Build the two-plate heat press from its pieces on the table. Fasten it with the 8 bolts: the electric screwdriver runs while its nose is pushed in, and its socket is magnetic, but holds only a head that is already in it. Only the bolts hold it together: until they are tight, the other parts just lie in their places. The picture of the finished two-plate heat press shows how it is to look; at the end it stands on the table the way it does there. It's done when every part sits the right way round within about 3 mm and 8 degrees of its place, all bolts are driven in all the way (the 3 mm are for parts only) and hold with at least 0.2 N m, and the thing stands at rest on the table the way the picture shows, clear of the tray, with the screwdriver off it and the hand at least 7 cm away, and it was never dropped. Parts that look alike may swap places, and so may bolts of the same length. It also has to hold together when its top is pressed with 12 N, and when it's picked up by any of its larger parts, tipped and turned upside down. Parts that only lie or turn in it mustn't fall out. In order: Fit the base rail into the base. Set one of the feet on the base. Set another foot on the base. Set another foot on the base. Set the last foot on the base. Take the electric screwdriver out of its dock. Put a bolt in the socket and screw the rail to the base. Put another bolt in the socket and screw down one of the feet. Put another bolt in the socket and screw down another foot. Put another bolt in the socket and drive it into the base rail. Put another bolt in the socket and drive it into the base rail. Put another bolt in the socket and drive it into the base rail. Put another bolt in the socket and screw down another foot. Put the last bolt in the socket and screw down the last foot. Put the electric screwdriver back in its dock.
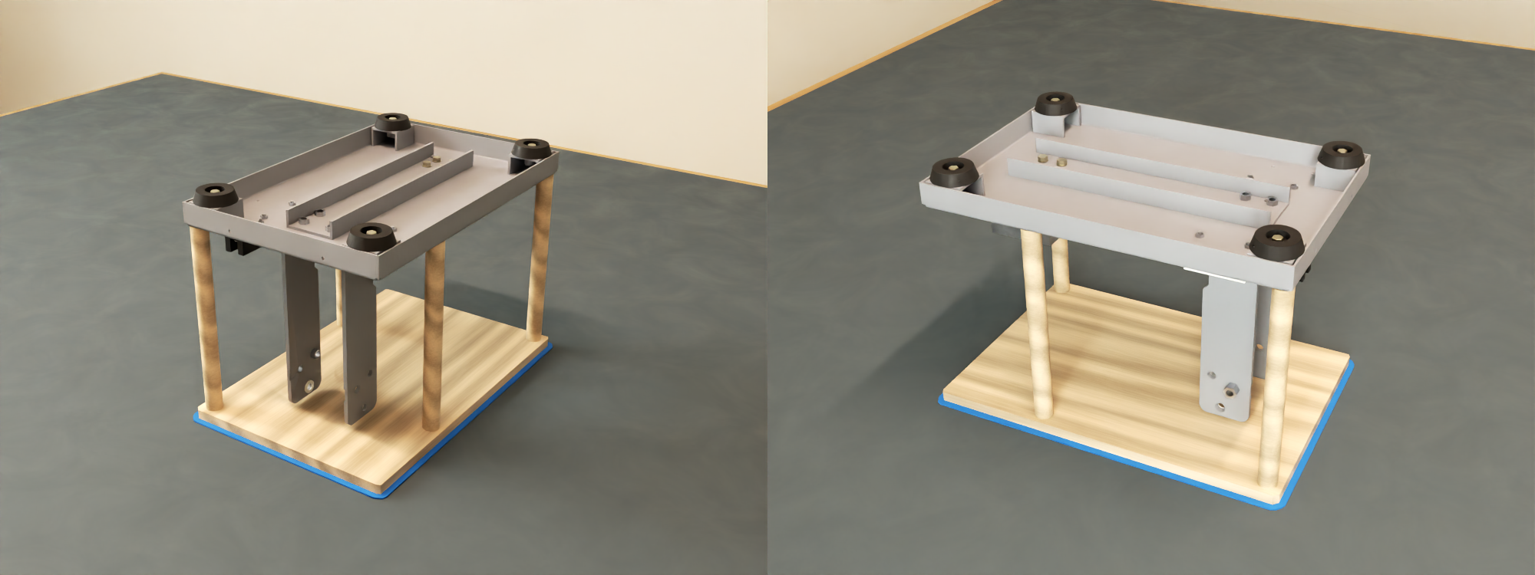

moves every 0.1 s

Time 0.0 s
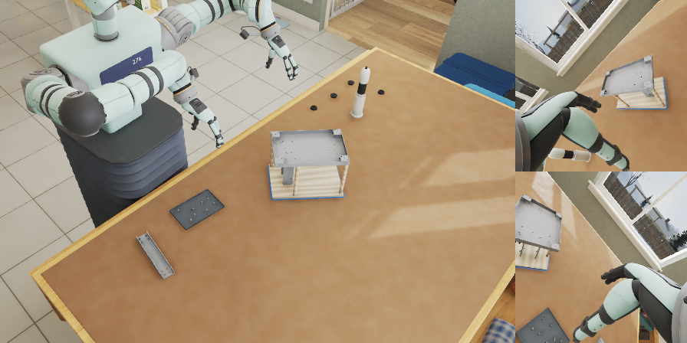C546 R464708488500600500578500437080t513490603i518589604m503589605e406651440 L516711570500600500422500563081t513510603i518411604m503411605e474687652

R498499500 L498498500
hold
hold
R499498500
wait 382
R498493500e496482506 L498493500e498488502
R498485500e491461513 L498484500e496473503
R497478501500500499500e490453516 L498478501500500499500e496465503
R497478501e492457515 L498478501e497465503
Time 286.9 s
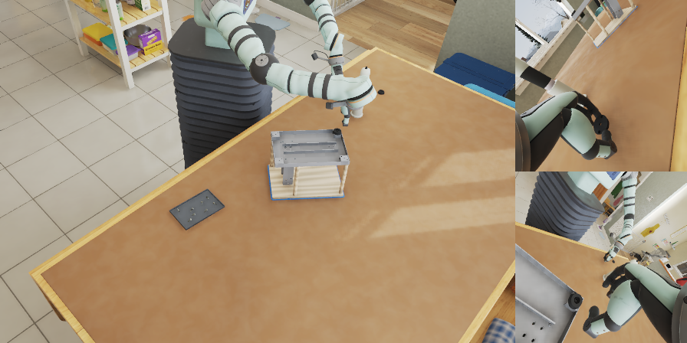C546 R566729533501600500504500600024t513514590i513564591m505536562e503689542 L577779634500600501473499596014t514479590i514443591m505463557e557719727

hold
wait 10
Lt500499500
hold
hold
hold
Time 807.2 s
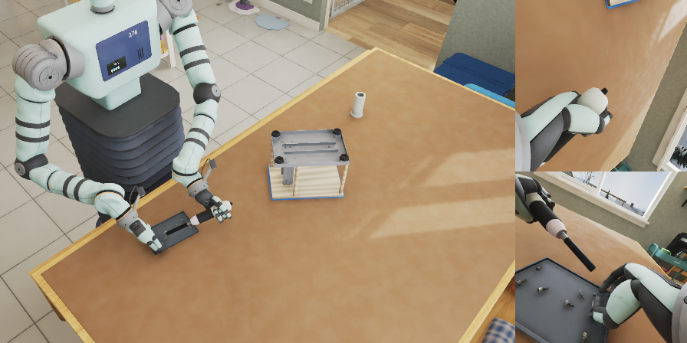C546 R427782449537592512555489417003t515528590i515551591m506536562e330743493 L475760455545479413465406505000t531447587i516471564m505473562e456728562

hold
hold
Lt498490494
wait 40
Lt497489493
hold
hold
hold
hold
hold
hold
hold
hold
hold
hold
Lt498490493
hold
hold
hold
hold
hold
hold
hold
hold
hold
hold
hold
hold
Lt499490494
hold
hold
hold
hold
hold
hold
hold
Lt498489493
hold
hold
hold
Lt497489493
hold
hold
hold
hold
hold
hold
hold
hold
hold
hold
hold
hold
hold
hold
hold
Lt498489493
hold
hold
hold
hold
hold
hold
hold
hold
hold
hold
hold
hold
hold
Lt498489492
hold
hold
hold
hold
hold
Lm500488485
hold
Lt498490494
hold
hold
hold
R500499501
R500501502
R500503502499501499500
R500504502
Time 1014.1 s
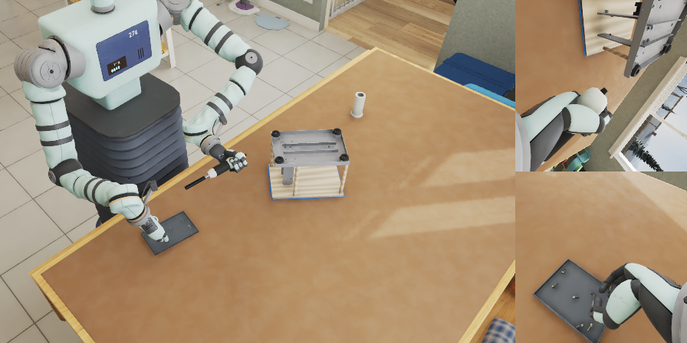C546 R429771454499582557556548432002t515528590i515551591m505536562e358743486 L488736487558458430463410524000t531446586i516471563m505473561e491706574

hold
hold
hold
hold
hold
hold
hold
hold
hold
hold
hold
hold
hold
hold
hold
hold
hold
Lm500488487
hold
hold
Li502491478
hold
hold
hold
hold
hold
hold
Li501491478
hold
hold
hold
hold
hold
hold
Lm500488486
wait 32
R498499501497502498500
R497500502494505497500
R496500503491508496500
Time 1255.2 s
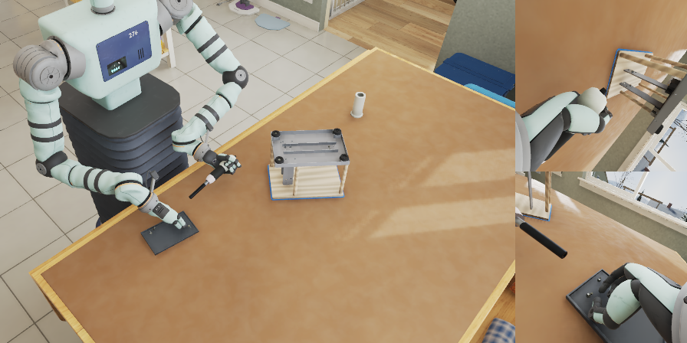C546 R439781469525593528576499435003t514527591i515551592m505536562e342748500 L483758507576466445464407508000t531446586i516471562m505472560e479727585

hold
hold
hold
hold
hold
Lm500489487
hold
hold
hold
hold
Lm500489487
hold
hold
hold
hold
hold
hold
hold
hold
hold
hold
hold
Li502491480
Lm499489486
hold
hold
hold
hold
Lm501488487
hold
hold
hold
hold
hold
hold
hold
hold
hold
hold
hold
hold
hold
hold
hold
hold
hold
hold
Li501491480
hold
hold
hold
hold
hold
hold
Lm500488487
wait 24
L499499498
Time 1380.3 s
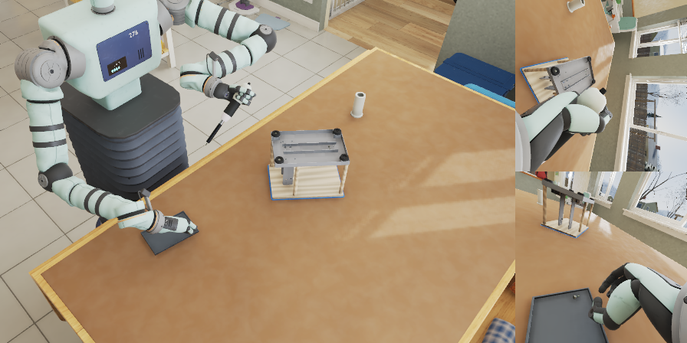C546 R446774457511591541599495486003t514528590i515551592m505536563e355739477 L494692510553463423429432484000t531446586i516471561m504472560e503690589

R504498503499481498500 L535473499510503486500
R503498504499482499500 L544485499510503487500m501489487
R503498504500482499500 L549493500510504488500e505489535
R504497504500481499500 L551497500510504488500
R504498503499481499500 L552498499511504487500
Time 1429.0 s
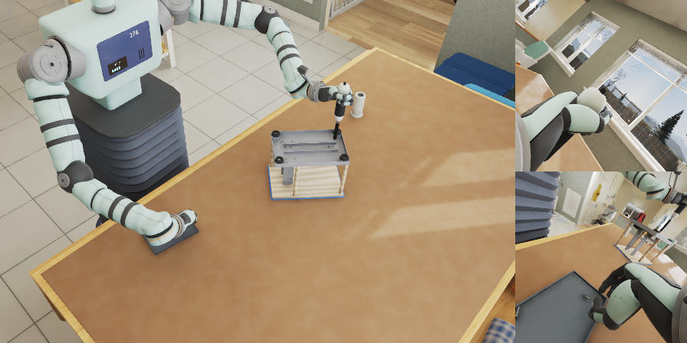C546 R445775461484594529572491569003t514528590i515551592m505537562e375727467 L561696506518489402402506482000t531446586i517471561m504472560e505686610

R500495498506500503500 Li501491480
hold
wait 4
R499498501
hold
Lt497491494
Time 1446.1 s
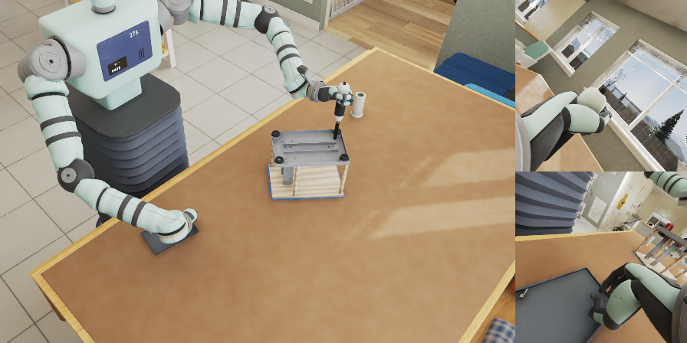C546 R444781464481596518553495585003t514528590i515551592m505537562e378720461 L561696506517489402402506482000t531445585i516471561m504472560e505686610

R497509502
R498507501
R498505501
hold
Lm501489486
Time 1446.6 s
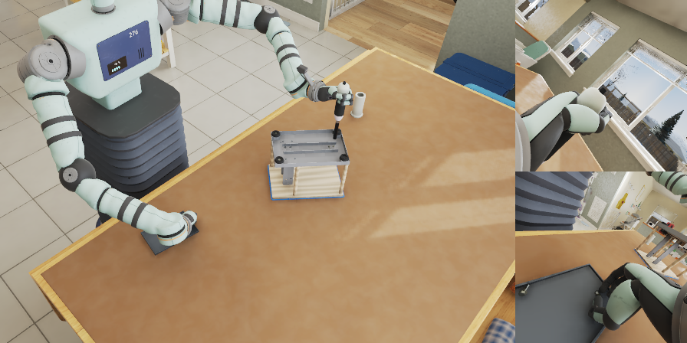C546 R444783464481597518553495585002t515528589i515551591m505537562e379721462 L561696506517488402402506482000t531445585i516471561m505472560e505686610

Rt500499502
hold
Rt499499503
Lm500489487
hold
Ri500499501
Rt500500501i500499500
Rt500502500i501496499m500500498
Rt500505498i501494497m500500497
hold
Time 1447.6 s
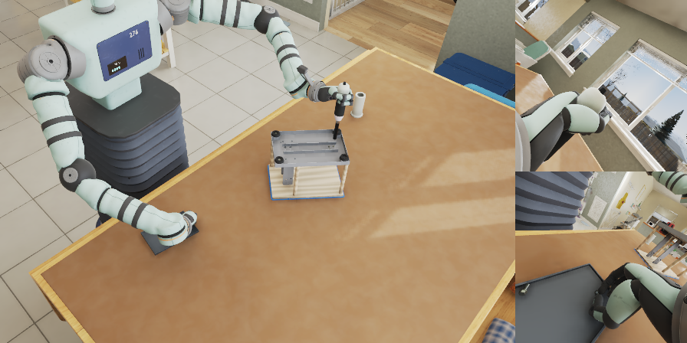C546 R444783464481597517553495585000t515530588i516548591m505537561e379721462 L561696506517489402402506482000t531445585i516471561m505472560e505686610

Rt500504499m500500497
Rt500503501i500498500m500500497
hold
Ri500498500m500500497
Rt500503500i501497499
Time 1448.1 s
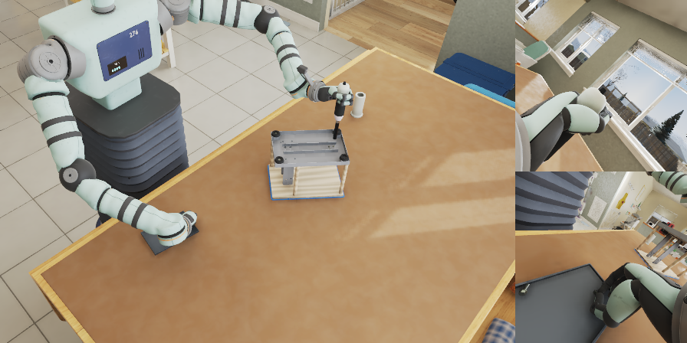C546 R444783464481597518553495585000t515533588i516545590m505537557e379721462 L561696506517488402402506482000t531445585i516471561m505472560e505686610

Rm500500497 Li502491480
hold
Rm500500498
Rm500501498
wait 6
R498500501500502500500 L495497500500499501500
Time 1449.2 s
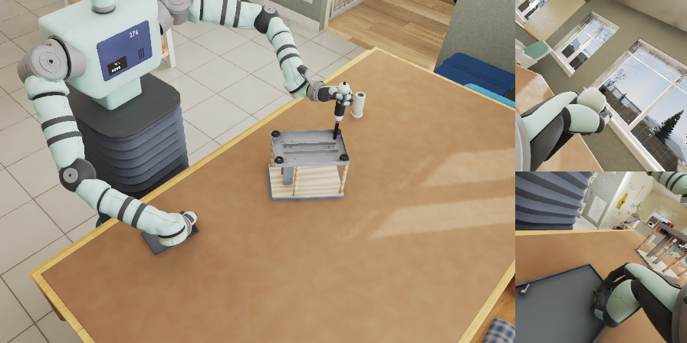C546 R444783464481597518553495585000t515533588i517545590m505538553e379721462 L561696506517489402402506482000t531445585i517471561m505472560e505686610

R498497501500504501500 L490497500499499502500i501491480
R498496501499508502500t500503500i500496499 L479497499496499505500
R499496501498514502500t501504499i500496498 L466496498494498508500m500488488
R498497500499517502500 L456496497492497511500e500502499
R497498500500517501500t501505498i501496498 L450497496490497512500
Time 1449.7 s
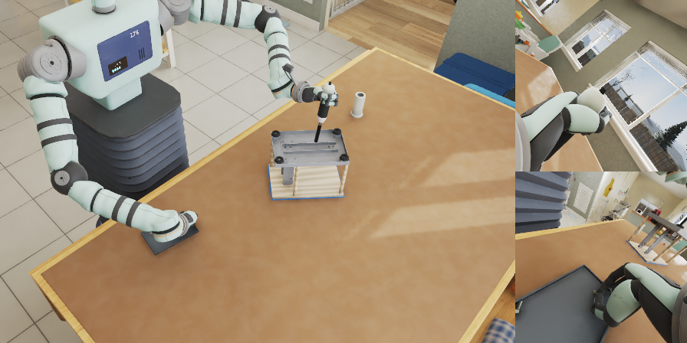C546 R444783464481596520569499573000t515533589i516544591m505538552e372723461 L548695505523482404403492478000t531445585i516471561m505472560e505687612

R498499500501518501500 L448499496490497513500
R499499499501518501500 L448499496490497513500
R499499500501518500500 L448499496489497513500e496515481
R499499501501518500500i500495497 L447498496489496513500
R499498501501518500500 L446498496489496513500
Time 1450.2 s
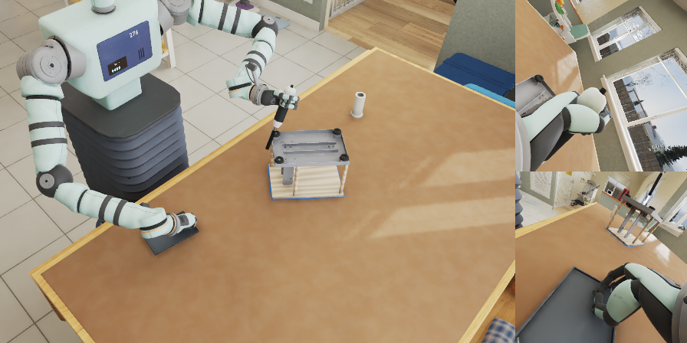C546 R444783464487596526588499548000t515534589i517545591m505538552e362725461 L523695504533472410409467477000t531445585i516471561m505472560e503694605

R498499501501517500500 L447498496489497513500e491520469
R498499500501517500500 L451504496489497514500
R499499501501518500500e486501500 L459513497489496514500
R499498501502518500500 L469525498489496514500m499489487
R499498501501518500500 L480538499489496513500e481529489
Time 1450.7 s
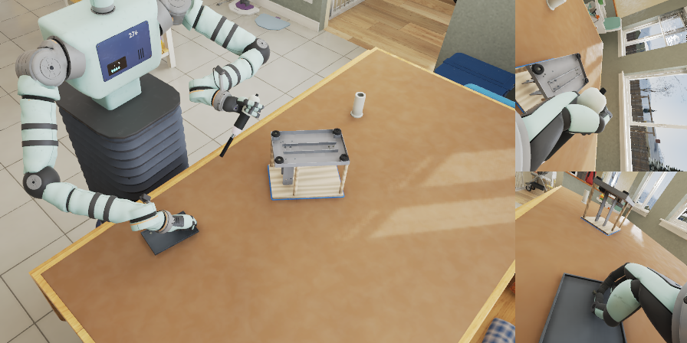C546 R444783464496595531599499516000t515534589i516545591m505538552e353727461 L498699502547464419422441480000t530445585i516471561m505471560e496708591

R499499502501518500500 L488546500489496513500
R499499502501517500500 L491548500489497514500m500489487e482527499
R499499501501517500500 L492548500489497514500
R498499501501518499500t501505497 L492548501490497514500e483522500
R499498501501518499500 L491547501490497514500
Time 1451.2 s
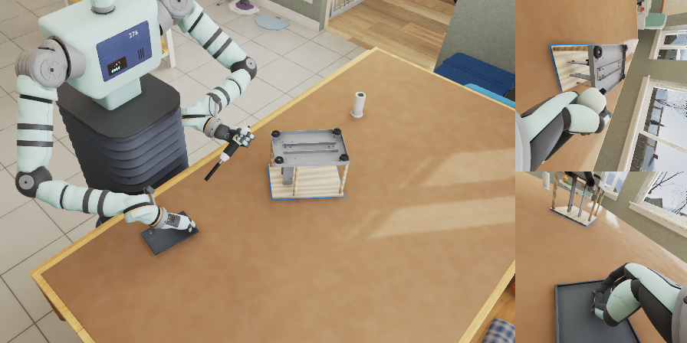C546 R444783465508594533598499479000t515534589i516545591m505538552e346730465 L493728502563462432443419492000t530445585i516471561m504471560e485722590

R499498502501518500500 L490547500490497514500e482518499
R499499502501517500500i501496498 L491545500491497513500m501489487
R499499501501517499500 L492542500492497512500
R499499502501518499500i500496498 L494533501493498510500e488509499
R499499502500518499500 L496521501495499508500
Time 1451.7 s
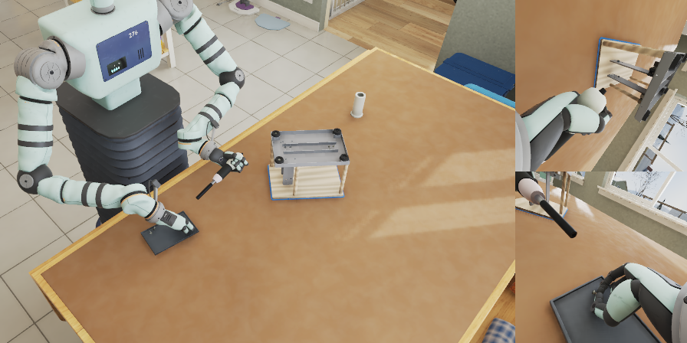C546 R444783465520593531585499448000t516534589i517545591m505538552e342736474 L489753502575465443461408505000t530445585i516471561m505471560e476731589

R500499501500515499500 L498510501498500505500i502491480
R500500501500510500500 L499503501
R499501501500506500500t500502499i500498499
Rt500499500i500499500
Ri500501500 L500497501500500501500
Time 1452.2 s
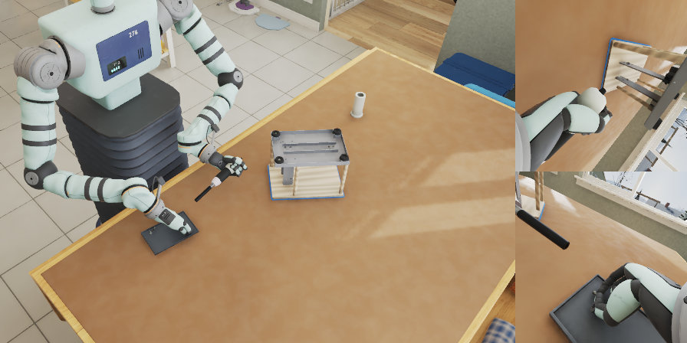C546 R444783464526593528575499434000t515534589i516545591m505538552e342741482 L488756502576467444465407506000t531445585i517471561m505472560e475732589

Rt500498500i500502500
Rt500497500i500503500
Rt500496500i499504500
Rt500496500i499505500
R500499501i499504501
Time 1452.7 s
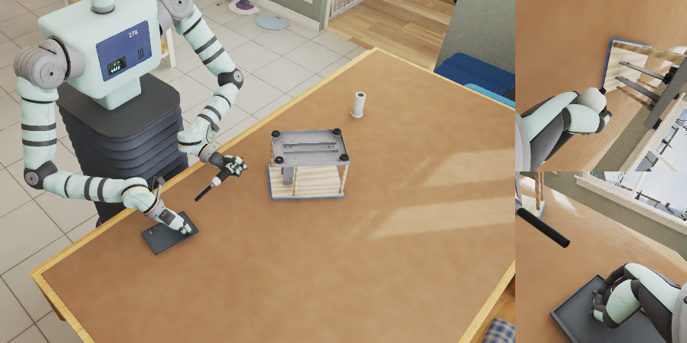C546 R444783465525593528575499434000t515530589i516548590m505538552e342741482 L488756502576468444465407506000t531445585i517471561m505472560e475732589

Rt500497500i499504501
hold
Rt500500501
Rt500502500
Ri500501501
Rt500502500
R500498501
R500497502i500500502 Lm500489486
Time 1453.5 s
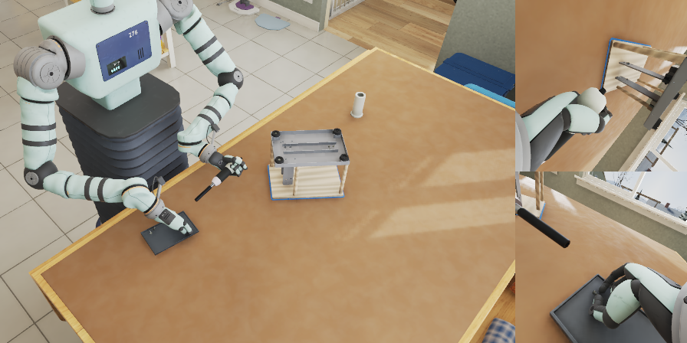C546 R444783465525593528575499434001t516530589i515550591m505538552e342741482 L488756502576468444465407506000t531445585i517471561m505472560e475732589

R499495502
R499494502t500499500i499500500m500500501
R499495502i500500499m500499504
Rt499498501m500500505
Rm500500505
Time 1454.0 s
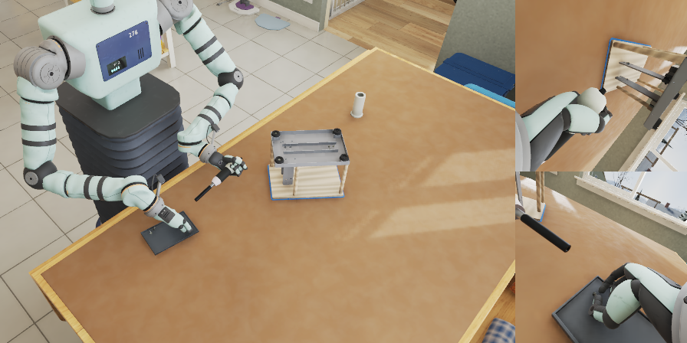C546 R444782465525593528575499434001t515530589i515551591m505537556e342741482 L488756502576468444465407506000t531445585i517471561m505472559e475732589

Rm500500505
Rm500500505 Lm500489487
hold
hold
Rm500500501
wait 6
Li501491481
hold
hold
hold
hold
hold
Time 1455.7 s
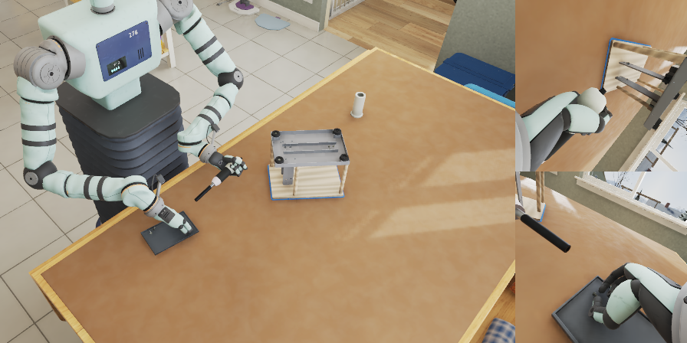C546 R444782465525593528575499434003t515528590i515551591m505537562e342741482 L488756502576468444465407506000t530445585i516471561m504472560e475732589

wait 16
Lm500489488
hold
hold
hold
Li502491480
hold
hold
hold
hold
Lm501489487
hold
hold
Lt498491494
Lm500489487
hold
hold
hold
hold
hold
hold
hold
hold
hold
hold
hold
hold
hold
hold
Li501491481m499489487
hold
hold
Lm500489487
hold
hold
hold
hold
Lm501489487
hold
hold
hold
hold
hold
hold
hold
hold
hold
hold
hold
hold
hold
hold
hold
Lm500489486
hold
hold
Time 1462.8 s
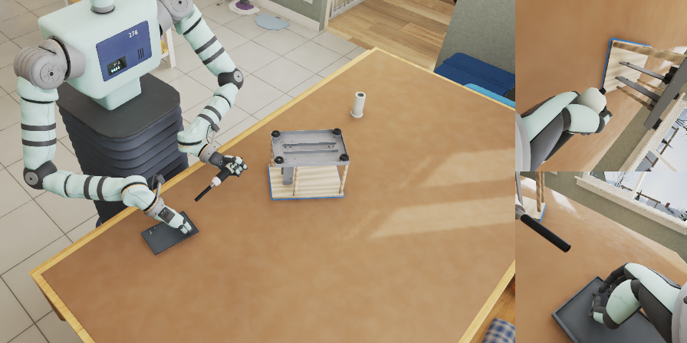C546 R444782465525593528575499434003t515528590i515551591m505537562e342741482 L488756502576468444465407506000t530446586i516471561m505472559e475732589

hold
hold
Lt497491495
Lm500489487
hold
Li502491480
hold
hold
hold
hold
hold
hold
hold
hold
Lt498491494
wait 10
Lt498491494
hold
L498500497
L495501493
L493502488
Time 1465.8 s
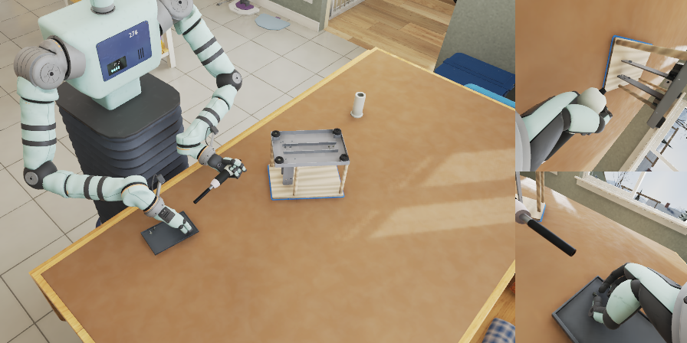C546 R444782465525593528575499434003t515528590i515551591m505537562e342741482 L487757499576467444465407507000t531446586i517471561m504472559e473732587

L492503484
L492503486
L494502490
L497500496
R500498501
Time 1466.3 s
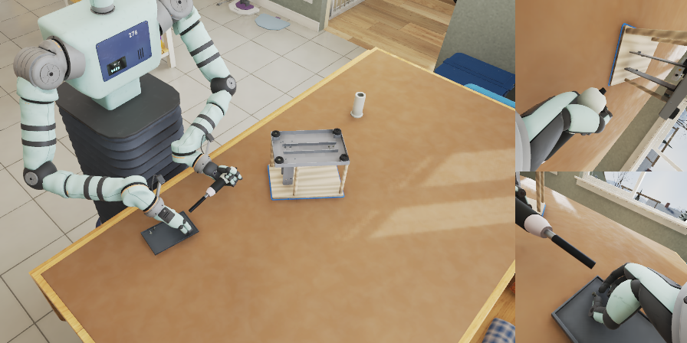C546 R444782465525593528575499434003t515528590i515551591m505537562e342741482 L484759493576467444465407507000t531446586i517471561m504472559e469733581

hold
hold
Lm500489488
hold
hold
hold
hold
hold
hold
Lm501489487
hold
Li501491481
hold
hold
hold
Lm500489487
hold
hold
hold
hold
hold
hold
Lm500489487
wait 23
Lm499489487
Li502491481
hold
Lm500489487
hold
hold
hold
Lm501489487
hold
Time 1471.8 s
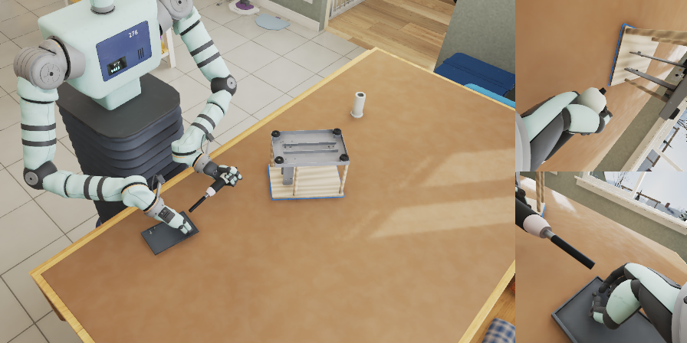C546 R444782465525593528575499434003t515528590i515551591m505537562e342741482 L484759494576468444465407506000t531446586i517471561m504472560e469733581

hold
hold
hold
hold
hold
hold
hold
hold
Lm500489487
hold
hold
hold
hold
hold
hold
Li501491481
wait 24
Lm500489486
hold
hold
hold
hold
Lm500489487
hold
hold
hold
hold
hold
hold
hold
hold
Li502491481
hold
hold
hold
hold
hold
hold
hold
hold
hold
hold
hold
R500501501
R501503502
R501504502
R500504502
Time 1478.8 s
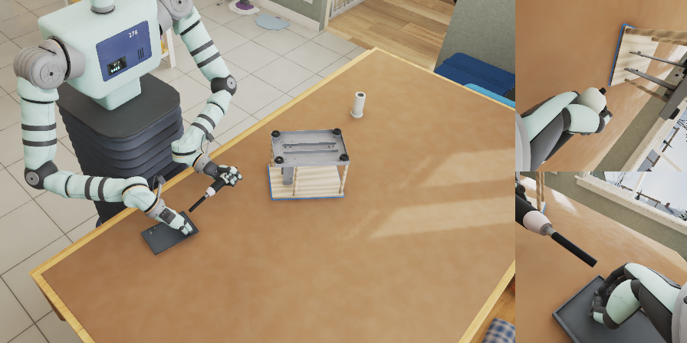C546 R444783465525593528575499434002t515529590i515551591m505537562e342741482 L484759494576468444465407506000t531446586i517471561m504472559e469733581

Rt500499501 Lm500489488
hold
R500502501 L500499500
Ri499500501
Rt499498502
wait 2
Rt499498503i499501502
Rt500498502i500501501 Li501491481m501489487
Rt500501500i500498499
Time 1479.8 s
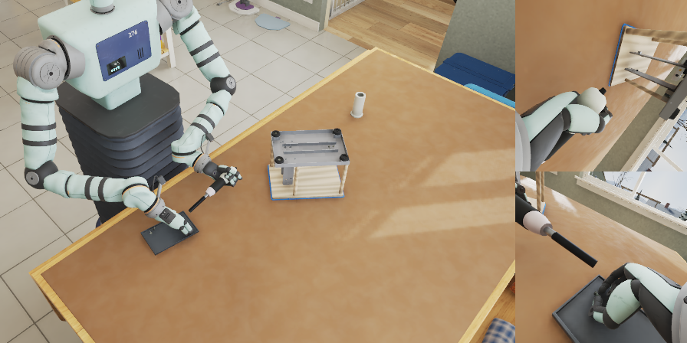C546 R444783465526593528575499434002t515529590i515550592m506537562e342741482 L484759494576468444465407506000t531446586i516471561m505472560e469733581

Rt500504498i501496498m500500498
Rt500506498i501494498m500500497
hold
Rm500500497 Lm500489487
Rt500503500i500498500m500500497
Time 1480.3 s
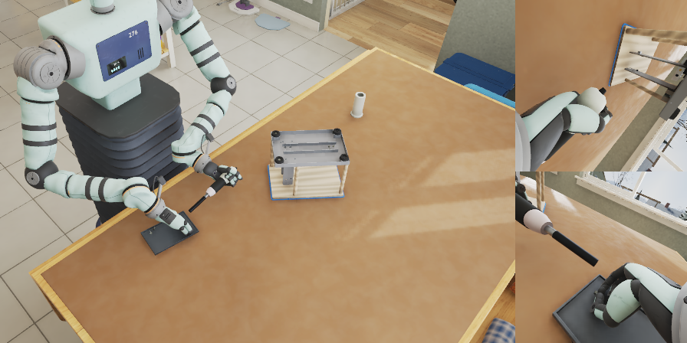C546 R444783465526593528575499434000t515533588i516545589m506537558e342741482 L484759494576468444465407506000t531446586i516471561m505472560e469733581

hold
Ri500497499m500500497
Rt500503499
Ri501496499m500500498
Rm500500498
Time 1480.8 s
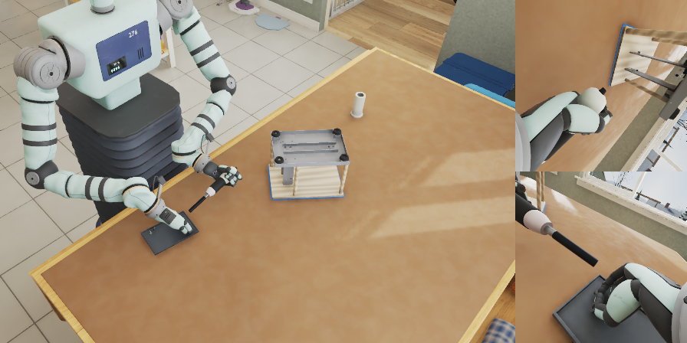C546 R444783465526593528575499434000t515534588i516545590m506537555e342741482 L484759494576468444465407506000t531446586i516471561m505472560e469733581

Rm500500498 Lm500489487
R499497501t500504499m500501498
R499493501501500501500
R500488501505500500500t500505498i500496498
R501486502509500499500
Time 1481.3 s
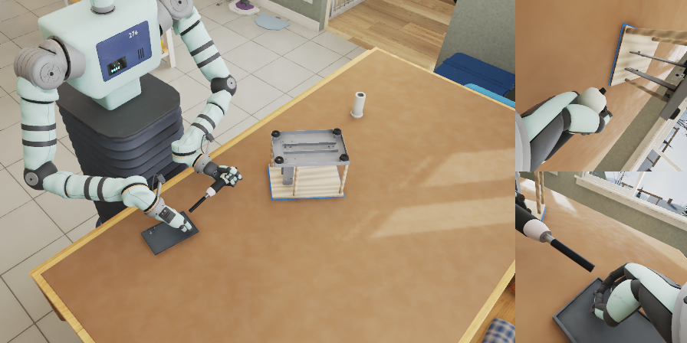C546 R444780466525591533575503434000t515534589i516545591m506538553e342740481 L484759493576468444465407506000t531446586i516471561m505472560e469733581

R501486501513500498500i500495498
R501486500516500498500
R500487501517499499500
R500487501516499499500
R501487501516499498500
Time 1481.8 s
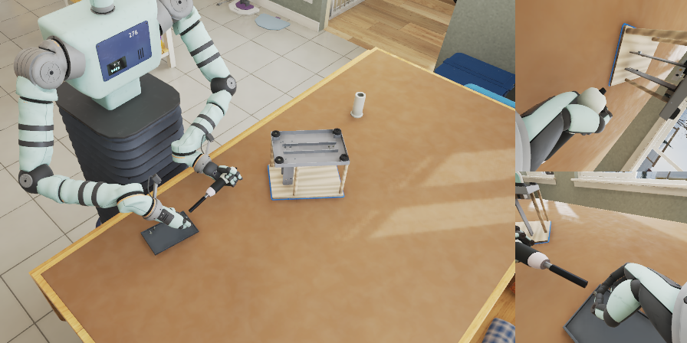C546 R445773466527577558576520438000t515534590i516544591m506538553e343736474 L484759493576468444465407506000t531446586i516471561m505472560e469733581

R501488502515500498500
R502491504510500499500
R503495506
R502497505501500500500i501496497
hold
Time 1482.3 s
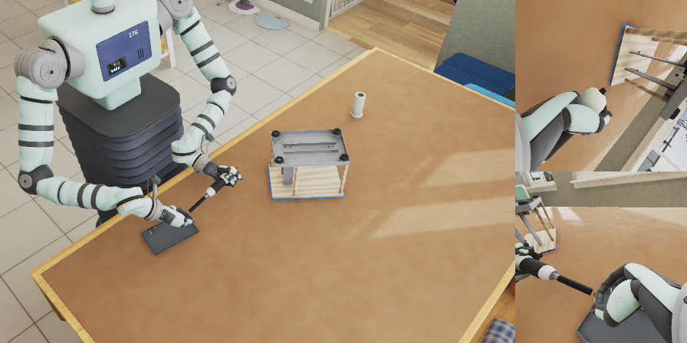C546 R446770468528569567576526441000t515534589i516544591m506538553e344735472 L484759493576468444465407506000t531446586i516471561m505472560e469733581

R500498501
hold
hold
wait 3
R501498502
R502498503
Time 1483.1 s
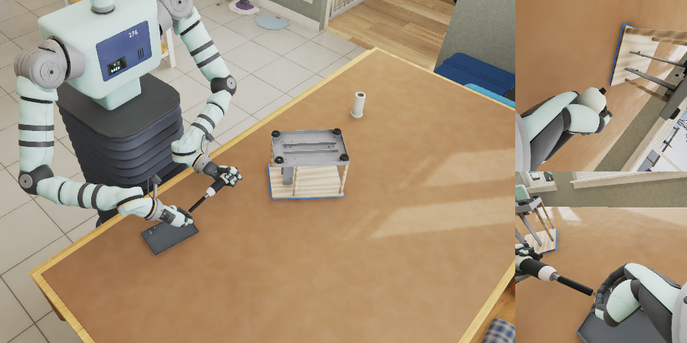C546 R446770468528569567576526441000t515534589i516544591m506538553e344735472 L484759493576468444465407506000t531446586i516471561m505472560e469733581

R502498503
R501498503
R501499503
Li502491481
R500499503t501505498
